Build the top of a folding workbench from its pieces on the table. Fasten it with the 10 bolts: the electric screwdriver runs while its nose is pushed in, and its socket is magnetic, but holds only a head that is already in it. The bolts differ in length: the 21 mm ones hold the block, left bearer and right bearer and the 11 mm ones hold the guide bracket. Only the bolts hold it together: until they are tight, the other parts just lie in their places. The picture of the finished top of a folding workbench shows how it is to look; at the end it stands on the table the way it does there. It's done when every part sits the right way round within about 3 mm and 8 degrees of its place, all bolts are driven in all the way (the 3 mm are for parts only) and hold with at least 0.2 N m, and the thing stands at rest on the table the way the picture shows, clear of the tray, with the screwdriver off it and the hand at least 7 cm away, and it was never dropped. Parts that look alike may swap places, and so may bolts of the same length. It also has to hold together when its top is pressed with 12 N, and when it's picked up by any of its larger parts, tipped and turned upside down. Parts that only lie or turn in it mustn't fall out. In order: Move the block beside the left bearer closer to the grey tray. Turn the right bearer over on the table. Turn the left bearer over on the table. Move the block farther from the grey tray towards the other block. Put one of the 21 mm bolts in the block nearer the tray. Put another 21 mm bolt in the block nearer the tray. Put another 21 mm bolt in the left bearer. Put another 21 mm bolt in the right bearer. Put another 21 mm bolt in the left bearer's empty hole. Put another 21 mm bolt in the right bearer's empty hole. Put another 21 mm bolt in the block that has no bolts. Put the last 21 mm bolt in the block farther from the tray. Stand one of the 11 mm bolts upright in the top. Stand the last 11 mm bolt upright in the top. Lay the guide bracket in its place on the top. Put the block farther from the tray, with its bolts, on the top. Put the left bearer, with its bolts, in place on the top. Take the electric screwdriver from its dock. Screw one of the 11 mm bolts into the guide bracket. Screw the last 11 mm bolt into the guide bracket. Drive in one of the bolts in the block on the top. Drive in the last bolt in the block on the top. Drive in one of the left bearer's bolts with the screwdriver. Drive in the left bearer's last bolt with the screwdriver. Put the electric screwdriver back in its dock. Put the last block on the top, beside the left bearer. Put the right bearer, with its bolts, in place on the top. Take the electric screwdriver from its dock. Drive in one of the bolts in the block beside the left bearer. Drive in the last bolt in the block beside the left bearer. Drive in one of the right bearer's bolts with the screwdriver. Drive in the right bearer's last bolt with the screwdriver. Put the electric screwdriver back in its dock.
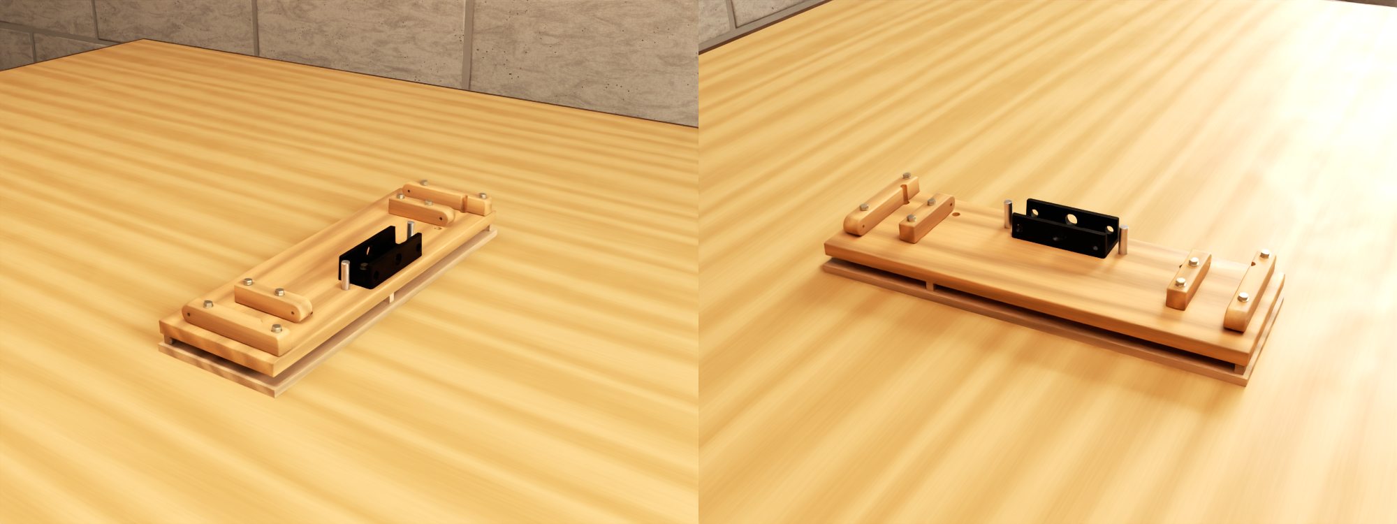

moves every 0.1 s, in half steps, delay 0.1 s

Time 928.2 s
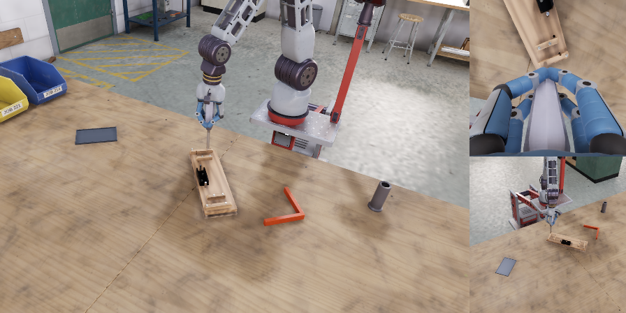C536 R489656507497600500400497509000t520495642i518504646m482502645r482493646e543526547

R501504502
R501504502
hold
hold
hold
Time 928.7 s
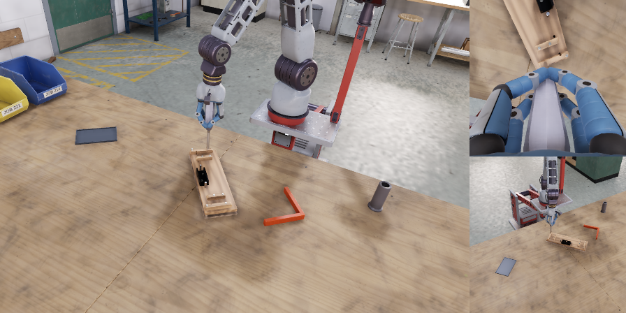C536 R489656506497600501400497509000t520495642i518504646m482502645r482493646e543526547

hold
hold
hold
R500506500
hold
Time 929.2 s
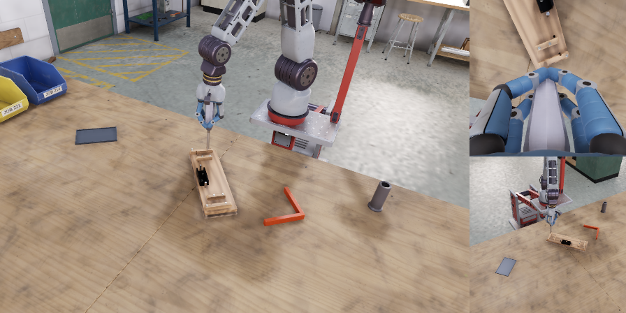C536 R489656506497600501400497509000t520495642i518504646m482502645r482493646e543526547

R501504502
hold
hold
hold
hold
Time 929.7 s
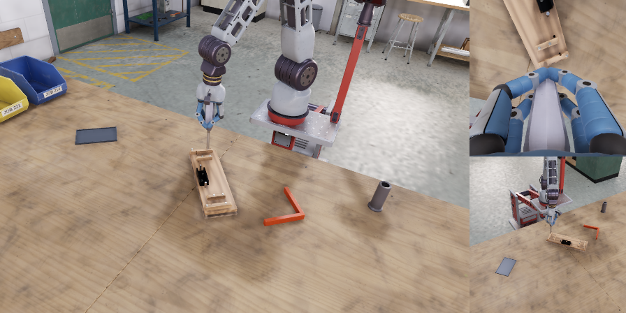C536 R489656507497600501400497509000t520495642i518504646m482502645r482493646e543526547

hold
hold
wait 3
R500506500
hold
hold
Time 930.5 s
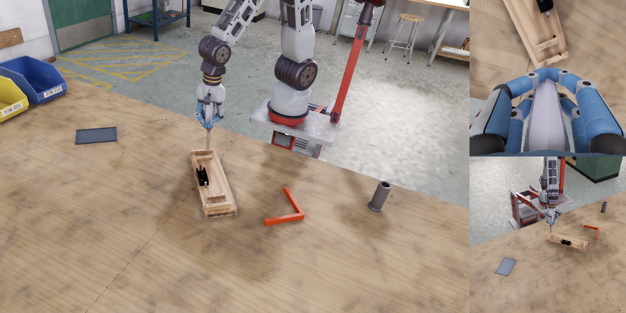C536 R489656507497600500400497509000t520495642i518504646m482502645r482493646e543526547

hold
hold
hold
hold
hold
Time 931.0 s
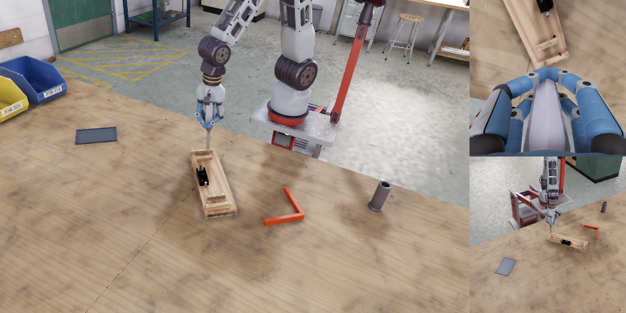C536 R489656506497600501400497509000t520495642i518504646m482502645r482493646e543526547

hold
hold
hold
hold
hold
